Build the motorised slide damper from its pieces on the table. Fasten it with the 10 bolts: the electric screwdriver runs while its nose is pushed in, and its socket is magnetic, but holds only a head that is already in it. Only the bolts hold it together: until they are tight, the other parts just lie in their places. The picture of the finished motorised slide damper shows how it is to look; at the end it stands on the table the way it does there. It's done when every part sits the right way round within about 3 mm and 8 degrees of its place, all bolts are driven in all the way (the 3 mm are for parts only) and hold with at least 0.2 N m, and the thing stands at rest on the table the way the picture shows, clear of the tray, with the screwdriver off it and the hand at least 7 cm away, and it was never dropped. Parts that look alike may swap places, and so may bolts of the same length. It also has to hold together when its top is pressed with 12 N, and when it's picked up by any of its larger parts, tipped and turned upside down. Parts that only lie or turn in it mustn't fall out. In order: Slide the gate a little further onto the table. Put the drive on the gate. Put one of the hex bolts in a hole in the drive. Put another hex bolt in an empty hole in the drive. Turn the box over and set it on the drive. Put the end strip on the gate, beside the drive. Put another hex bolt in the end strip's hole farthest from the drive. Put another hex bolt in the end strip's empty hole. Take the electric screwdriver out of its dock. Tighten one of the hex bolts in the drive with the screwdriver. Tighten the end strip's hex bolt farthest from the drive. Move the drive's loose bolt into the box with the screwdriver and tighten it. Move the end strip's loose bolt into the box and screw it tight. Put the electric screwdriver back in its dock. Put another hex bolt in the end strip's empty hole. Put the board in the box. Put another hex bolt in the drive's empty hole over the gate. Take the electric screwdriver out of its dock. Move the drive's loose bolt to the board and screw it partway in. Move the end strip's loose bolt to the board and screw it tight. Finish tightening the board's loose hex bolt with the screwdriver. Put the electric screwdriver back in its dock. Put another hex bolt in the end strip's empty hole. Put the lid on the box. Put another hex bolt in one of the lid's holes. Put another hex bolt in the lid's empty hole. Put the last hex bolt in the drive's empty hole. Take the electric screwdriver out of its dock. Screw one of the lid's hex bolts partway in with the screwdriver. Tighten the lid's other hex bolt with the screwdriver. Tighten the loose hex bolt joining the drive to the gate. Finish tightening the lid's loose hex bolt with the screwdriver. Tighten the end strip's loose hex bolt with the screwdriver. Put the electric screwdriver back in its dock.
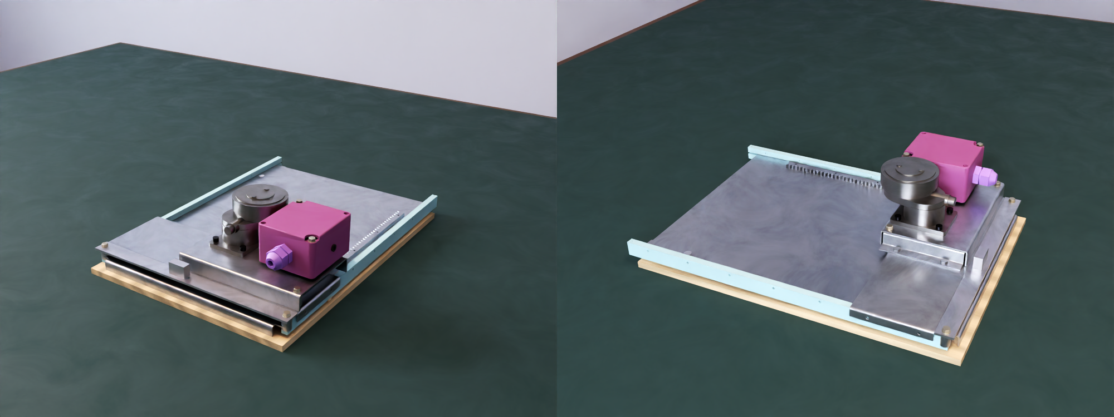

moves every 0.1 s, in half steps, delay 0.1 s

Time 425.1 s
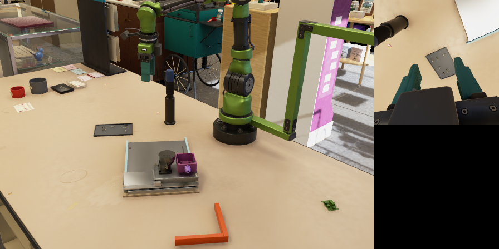C525 R466604566497600506483506402056e543530571

R508496516500506500500
R508498518500508500500
R510498516500508500500e509500497
R510498516497508499500
R508498518497508499500
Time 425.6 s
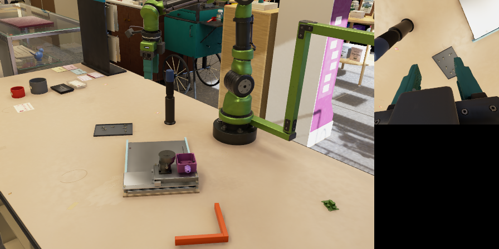C525 R468603571498600506476505403056e546530571

R510498516500508500500
R510498516500508500500
R512496523498512501500e513500494
R532492550496524499500
R551488573495536498500
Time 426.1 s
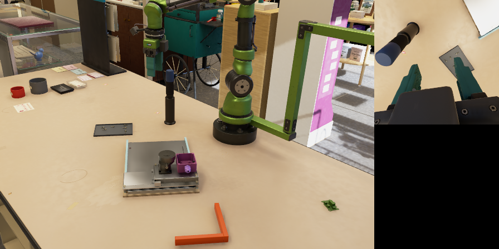C525 R472602577498600504466503406056e548530571

R557490578495540498500e536502494
R553496573496538499500
R534508548497526499500
R514516523497512499500e497500492
R505512509
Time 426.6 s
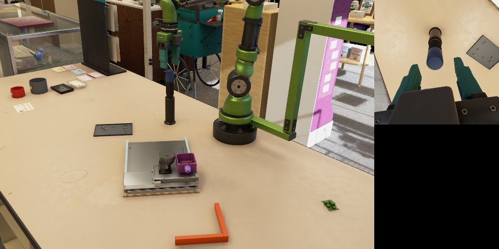C525 R484602594500600500439500421056e557530570

hold
hold
hold
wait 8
R500504500500500500490
R498518501e491500493
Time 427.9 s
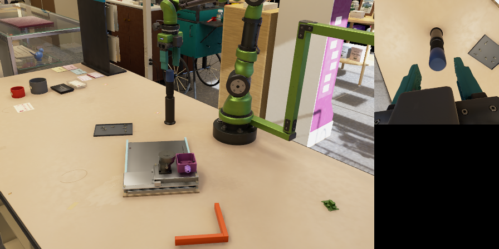C525 R484603595500600500439500421056e556530569

R500534500
R502536499e488500491
R502520499
hold
hold
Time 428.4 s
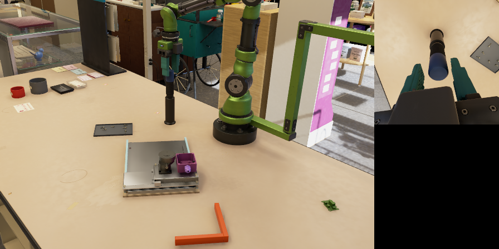C525 R484609595500600500439500421046e554530567

hold
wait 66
R500504500500492500500
R497512499500480500500
R497516499500470500500e496500512
R498514501500466500500
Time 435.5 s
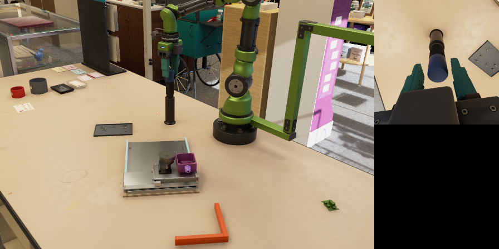C525 R484611594500600500447500415046e553530567

R498510501500464500500
R500508500500464500500
R500508500500464500500
R500508500500464500500
R500510500500464500500
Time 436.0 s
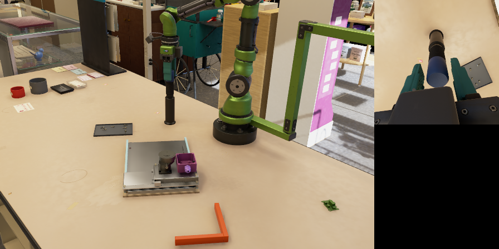C525 R484613595500600500479500402046e552530569

R497510499500464500500
R497514499500466500500
R500522500500470500500
R500530500500480500500
R499532498500490500500
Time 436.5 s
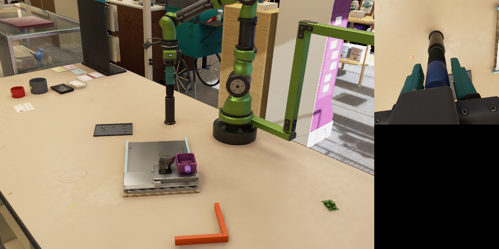C525 R484618594500600500510500401046e551530570

R499524498
R500512500
hold
hold
R500498500500502500460
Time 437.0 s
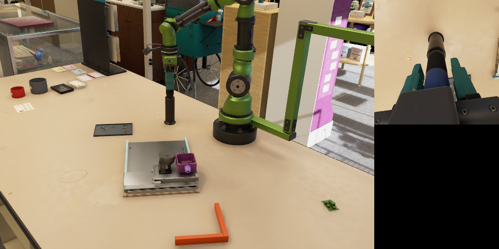C525 R483622594500600500513500401046e548530570

R500498500500500500460
R500500500500500500460
hold
R500500500500500500460
hold
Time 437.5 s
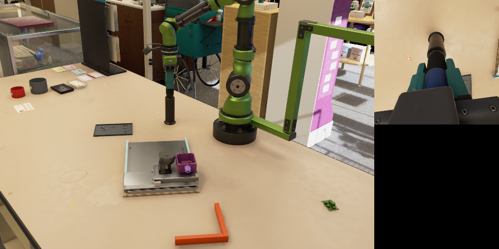C525 R483622594500600500512500401032e548530570

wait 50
R500496500
R500488500
R500470500
R500448500
R503428501
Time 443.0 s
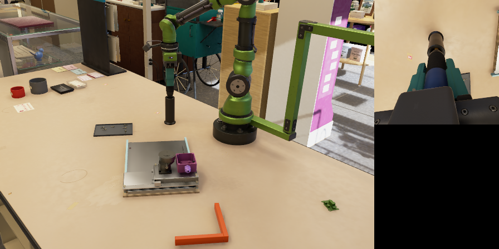C525 R484618594501600500512500401032e550530570

R504408501
R502400499
R499404496500498500500
R502422480500488500500
R509458448500470500500
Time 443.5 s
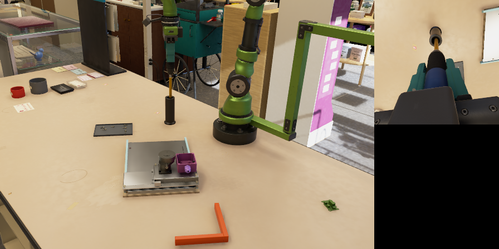C525 R484593594500600500514500401032e557530568

R515488421500456500500
R518500405500448500500
R519500398500444500500e534508512
R519500398500444500500
R520500400500444500500
